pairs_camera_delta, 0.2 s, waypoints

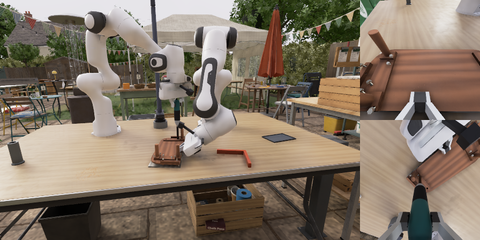R -17 -81 964, 3 97 25, -71 20 -68, 31. L 0 133 872, -83 51 21, 9 -25 96, 0. Camera 380, -3 -97 -25

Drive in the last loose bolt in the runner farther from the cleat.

R: position x=+0 y=+3 z=+1 rotation rx=-0.3 ry=+0.0 rz=-0.3 grip=-10 | L: position x=+0 y=+5 z=+4 rotation rx=+0.3 ry=+0.1 rz=-0.3 grip=+1
